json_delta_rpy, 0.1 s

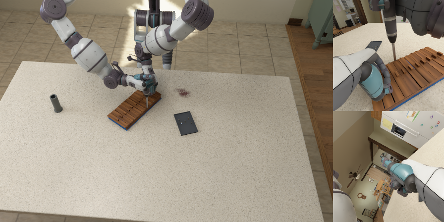R 566 89 246, -46 88 13, 89 46 1, 0, tips 87 116 98, 32 47 83, 7 44 73. L 515 3 39, 27 -25 -93, -67 -74 1, 0, tips 24 -48 134, 28 -65 135, 9 -55 87. Base. Camera 1721 210 1376, -63 -4 -77, -8 100 1

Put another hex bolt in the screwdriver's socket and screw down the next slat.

{"right": {"position": {"x": -0.1, "y": 0.1, "z": 0.9}}}
